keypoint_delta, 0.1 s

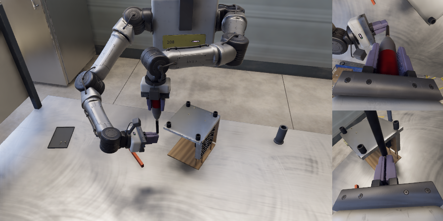R -50 742 724, 92 25 31, 32 0 -95, 2. L -38 581 729, 0 100 0, 100 0 -10, 34. Base. Camera 960, 0 64 77, 100 1 0

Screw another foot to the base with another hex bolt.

R499499501501500495498500504 L500499500466500502533500496
